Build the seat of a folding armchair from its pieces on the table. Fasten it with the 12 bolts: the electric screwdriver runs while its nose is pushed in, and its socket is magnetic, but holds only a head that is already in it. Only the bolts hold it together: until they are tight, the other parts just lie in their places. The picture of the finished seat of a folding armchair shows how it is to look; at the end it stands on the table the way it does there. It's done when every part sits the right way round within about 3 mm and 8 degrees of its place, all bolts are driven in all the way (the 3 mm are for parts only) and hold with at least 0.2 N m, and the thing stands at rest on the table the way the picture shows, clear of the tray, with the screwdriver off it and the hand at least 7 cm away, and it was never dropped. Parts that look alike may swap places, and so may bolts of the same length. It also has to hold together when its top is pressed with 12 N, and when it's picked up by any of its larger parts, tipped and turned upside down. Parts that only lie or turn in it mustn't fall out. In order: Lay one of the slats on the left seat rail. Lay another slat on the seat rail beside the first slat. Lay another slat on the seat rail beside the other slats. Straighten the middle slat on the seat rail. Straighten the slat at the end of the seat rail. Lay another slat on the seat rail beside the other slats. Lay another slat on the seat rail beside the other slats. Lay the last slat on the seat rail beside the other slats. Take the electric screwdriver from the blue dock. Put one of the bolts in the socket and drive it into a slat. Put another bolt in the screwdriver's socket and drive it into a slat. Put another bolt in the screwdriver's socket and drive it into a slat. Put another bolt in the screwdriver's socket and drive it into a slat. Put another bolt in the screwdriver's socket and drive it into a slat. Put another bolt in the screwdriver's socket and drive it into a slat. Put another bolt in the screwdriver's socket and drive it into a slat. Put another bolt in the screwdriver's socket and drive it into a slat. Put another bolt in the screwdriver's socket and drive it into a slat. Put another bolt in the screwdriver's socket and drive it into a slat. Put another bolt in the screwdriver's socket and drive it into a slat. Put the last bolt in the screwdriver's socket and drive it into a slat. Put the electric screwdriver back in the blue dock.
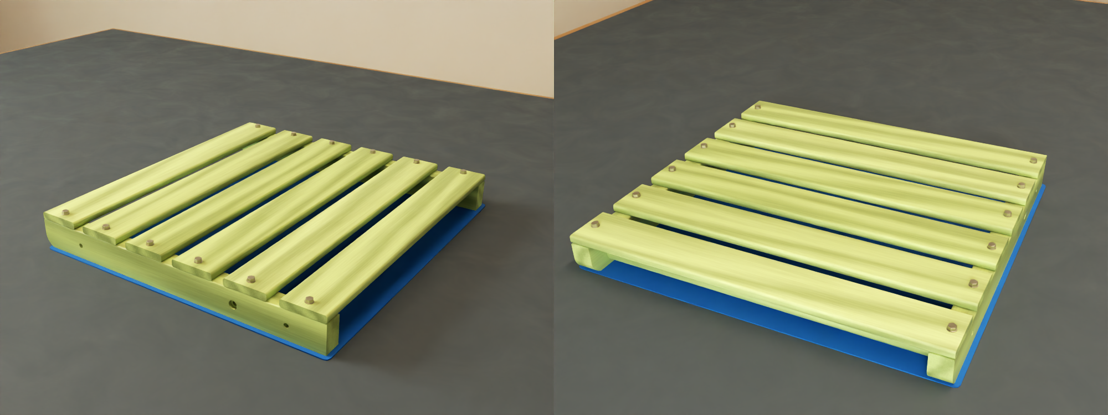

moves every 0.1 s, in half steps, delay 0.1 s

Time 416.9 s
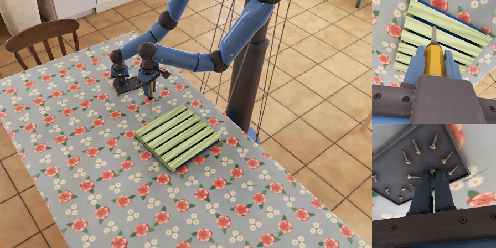C547 R416849649498598518401500489010e483752660 L464787563500600500559501581029e540749576

R500500500477500498500
R500500500486500499500
R500500500
R500502500
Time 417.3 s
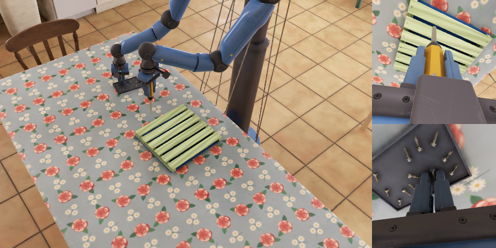C547 R416850649499600503401499489010e484753662 L464787563500600500559501581029e540749576

R500502500
R500502500
hold
R500502500500500500490
hold
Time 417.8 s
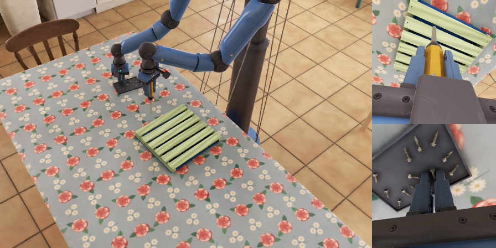C547 R416850649499600503401500489010e484752662 L464787563500600500559501581029e540749576

hold
hold
hold
hold
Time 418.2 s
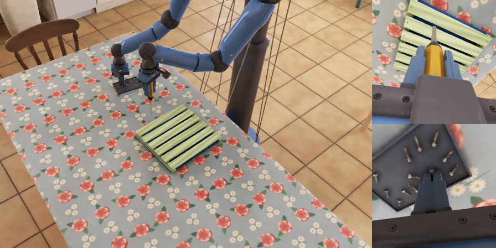C547 R416850649499600503401499489002e484752662 L464787563500600500559501581029e540749576

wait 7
R501486498500500500500
R506466495497500500500
R516458479483504502500
R528460459466510505500
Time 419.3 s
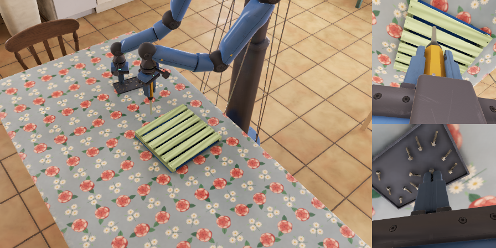C547 R416845648499600500401499490002e490755664 L464787563500600500559500581029e540749576

R541470438452514507500
R552480424441518509500
R554482418433520510500
R552482414432520511500
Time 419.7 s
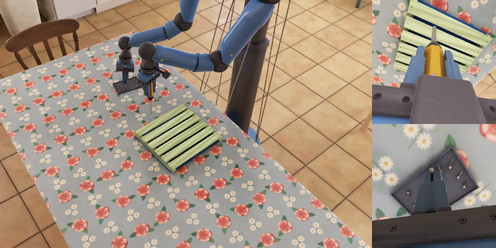C547 R426839634491593464400492503002e507759668 L464787563500600500559501581029e540749576

R551480416432520511500
R551478418433520510500
R548476426436520509500
R543476432438518509500
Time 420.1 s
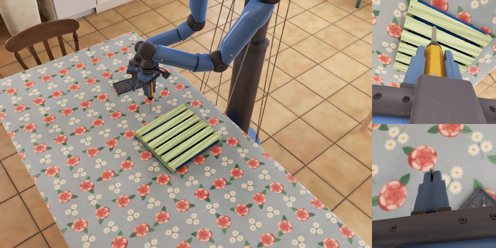C547 R437835615477564426403491523002e521760670 L464787563500600500559501581029e540749576

R541476438444518508500
R538478446450516507500
R533480452454514508500
R518486463468510506500
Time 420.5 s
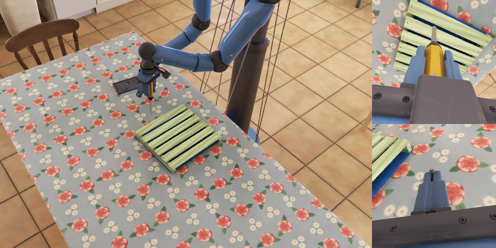C547 R445831604465533412407496535002e523759671 L464787563500600500559501581029e540749576

R504494475483506502500
R498498486
hold
R501500498
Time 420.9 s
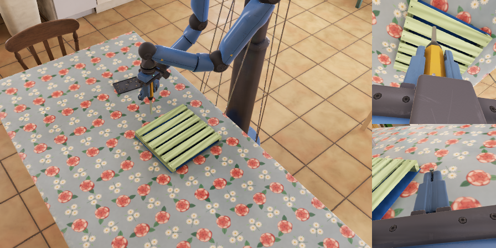C547 R447829597460518410409500540002e520760670 L464787563500600500559501581029e540749576

R501500498
R500500497
hold
hold
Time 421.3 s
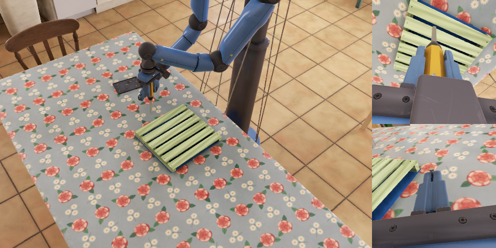C547 R447829597460518410409500540002e519760670 L464787563500600500559501581029e540749576

hold
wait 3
L499498502
L492498517
L482498534
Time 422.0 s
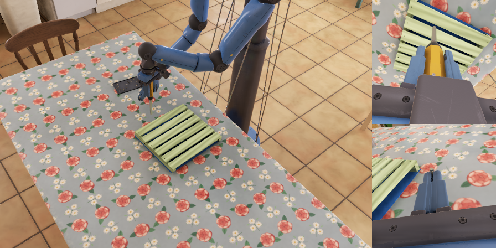C547 R447829597460518410409500540002e519760670 L463787564500600500559500581029e540749576

L470496557
L459496574
L455496584
L454494585
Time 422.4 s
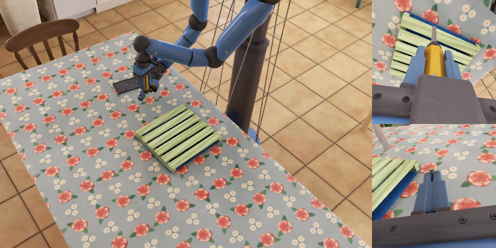C547 R447829597460518410409500540002e519760670 L455787579500600499559501581029e533745582

L457494580
L462496571
L474500548
L486504525
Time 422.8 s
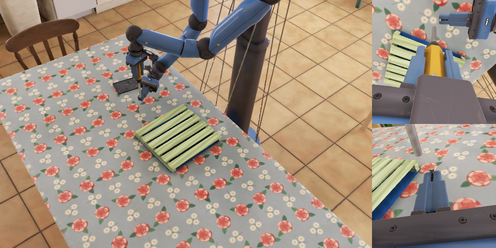C547 R447829597460518410409500540002e519760670 L447787594500600499559501581029e526740588

L494506511
L498504506
hold
hold
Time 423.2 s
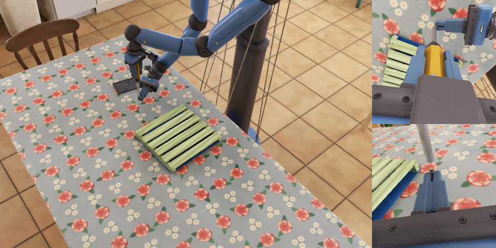C547 R447829597460518410409500540002e519760670 L446789596500600500559501581029e525739588

L500498500501502498500
hold
L501498498500500500500
hold
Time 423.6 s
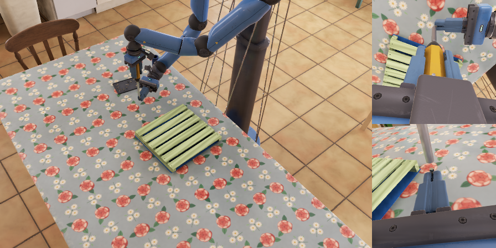C547 R447829597460518410409500540002e519760670 L446789596500600500560500580029e525739588

hold
hold
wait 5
L502500501
L505504504
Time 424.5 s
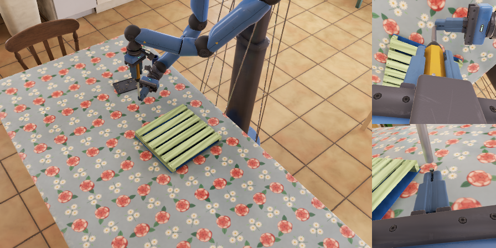C547 R447829597460518410409500540002e519760670 L446789596500600500560500580029e525739588

L506508505
L503506502
L502504501
L502502501
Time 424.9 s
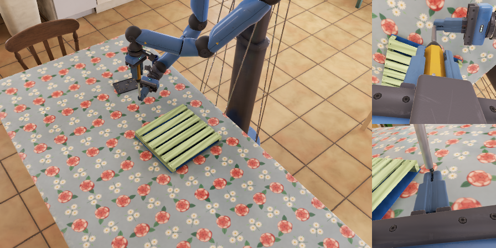C547 R447829597460518410409500540002e519760670 L447790596500600500560500580029e526740588

L502502501
L500502500
hold
L500500500
hold
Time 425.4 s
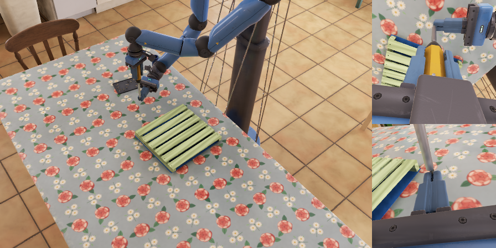C547 R447830597460518410409500540002e519760670 L447791597500600500560500580029e526740589

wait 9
L499496502
hold
hold
hold
L499500502
L499500502500492500500
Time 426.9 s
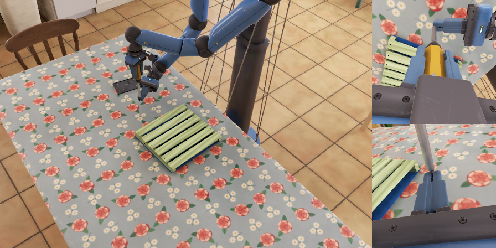C547 R447829597460518410409500540002e519760670 L446791597500600500560500580029e525739589

L501498498500476500500
L503498500500466500500
L503500502500464500500
L500500503500464500500
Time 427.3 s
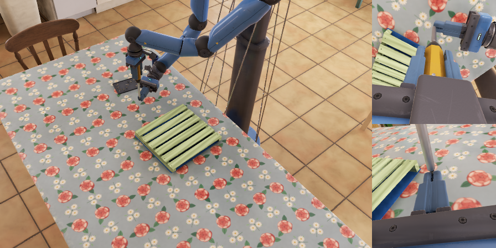C547 R447829597460518410408500540002e519760670 L447791597500600500540500592029e526740589

L499500502500464500500
L497500500500464500500
L498500499500464500500
L501498498502464501500
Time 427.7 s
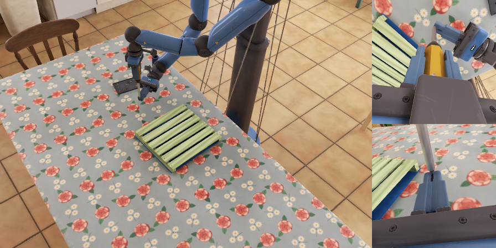C547 R447830597460518410409500540002e519760670 L446791597501600499513501599029e525739589

L503500500500464503500
L502500501500464500500
L502498501500464500500
L502500501502464501500
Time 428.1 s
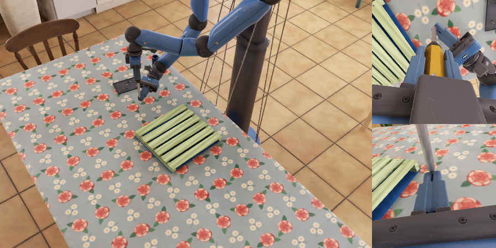C547 R447829597460518410409500540002e519760670 L446791597500600499485501599029e525739589

L500500500502464501500
L500500500500464500500
L500500500500464500500
L500498500500466500500
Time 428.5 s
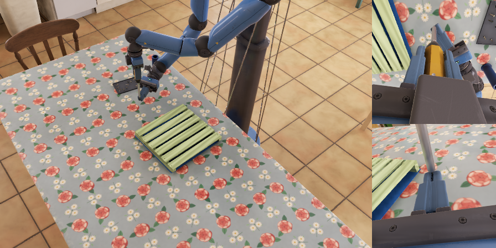C547 R447829597460518410409500540001e519760670 L446792597500600499458501591029e525739589

L500498500502466501500
L500498500502464501500
L500496500500464500500
L500496500500464500500
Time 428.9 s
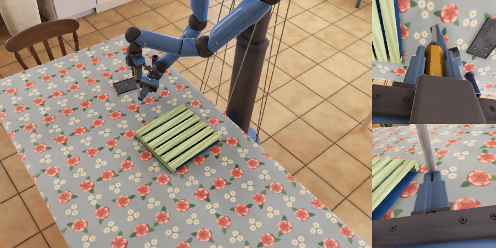C547 R447829597460518410409500540002e519760670 L446791597501600500435501576029e525739589

L500498500502464501500
L501498498502472501500
hold
L500498500499498502500
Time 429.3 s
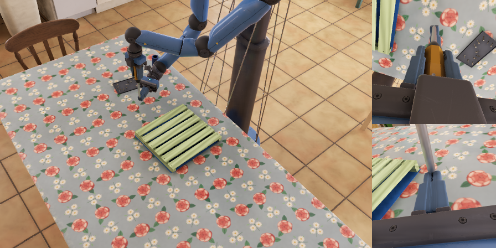C547 R447829597460518410409500540001e519760670 L447792596501600500422500562029e525739588

hold
hold
hold
hold
L500496500
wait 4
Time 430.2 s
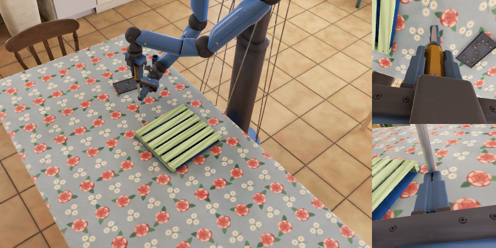C547 R447829597460518410409500540001e519760670 L447791597501600500422501562029e525740589

hold
hold
hold
hold
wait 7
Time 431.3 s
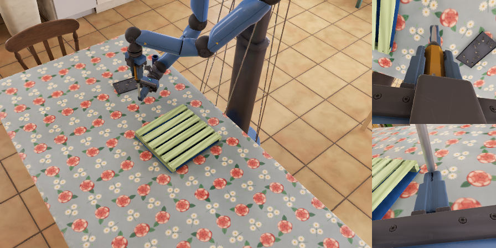C547 R447829597460518410409500540001e519760670 L447791597501600500422501562029e525739589

hold
hold
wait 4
L500498500
hold
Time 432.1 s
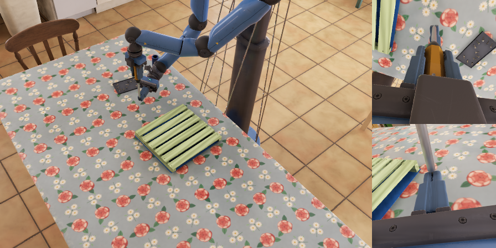C547 R447829597460518410409500540001e519760670 L447791597501600500422501562029e525739588

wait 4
R502500501500500500515
R502500501500500500508
hold
R500498500
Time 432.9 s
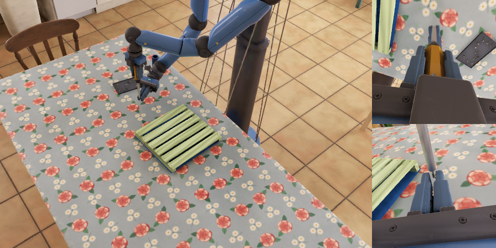C547 R447830597460518410409500540016e519760670 L446791597500600500422500562029e526740588

hold
hold
hold
hold
hold
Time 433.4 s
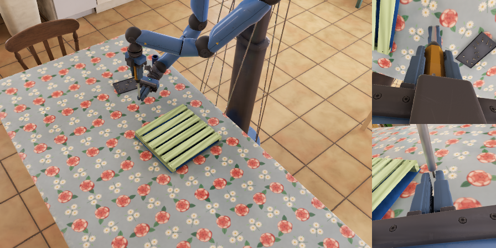C547 R447829597460518410409500540009e519760670 L446791597500600500422500562029e526740589

hold
R503500502
R506506515
R510510530503496502500 L501498496
R500510537517484508500 L501502478
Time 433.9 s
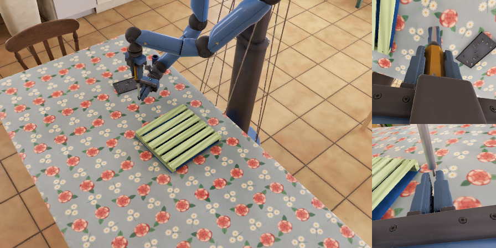C547 R448830599461518410408500540009e520760670 L446792596500600500422500562029e526740588

R487510538529472514500 L504506455
R477512540538464519500 L504512431
R473512542543460520500 L502516414
R471512546546458519500 L502518404
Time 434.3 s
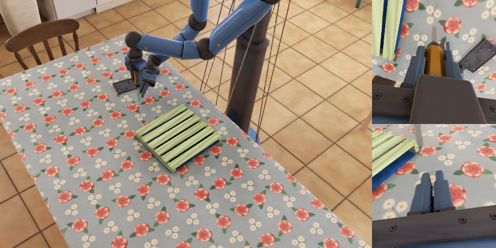C547 R445833608478535409403482517009e516760669 L447794585500600500422500562029e527741582

R468512549547456520500 L503518402
R468512549547458520500 L505518404
R468512549546458519500 L504518408
R467510550546456519500 L507516418
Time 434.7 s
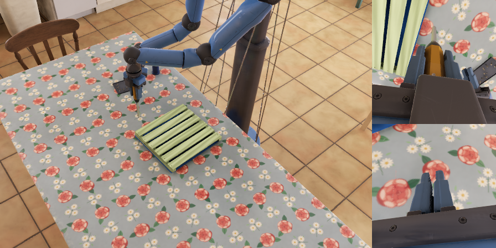C547 R438835619497563423408469478009e507759669 L448799563500600500422500562029e526740574

R466508549544456521500 L506514432
R467508550544458521500 L502514457
R468508553544458521500 L502512481
R465504554544458521500 L501506496
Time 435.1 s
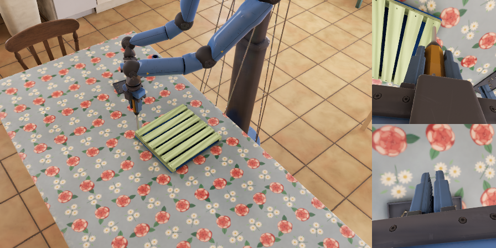C547 R430838630507586449426470440009e499757668 L448803551500600500422500562029e526739569

R464502555544458521500 L502500501
R463504557544458521500 L500500503
R462506554543460520500
R468516543538466516500
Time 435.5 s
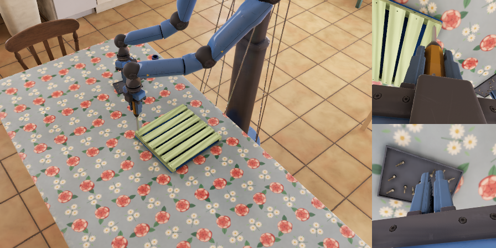C547 R422839643504598482454486412009e494756665 L448804551500600500422500562029e526739569

R474524531529474514500 L500498500
R487530518517484508500
R495528506
R499516502502498501500
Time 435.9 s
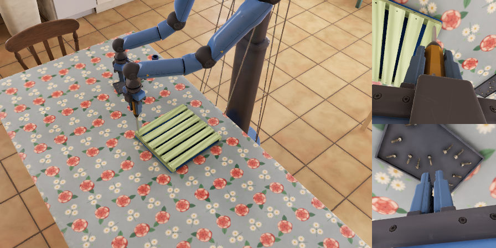C547 R417844649498600500470500405009e490755664 L448804550500600500422500562029e526739569

hold
hold
L501498498
hold
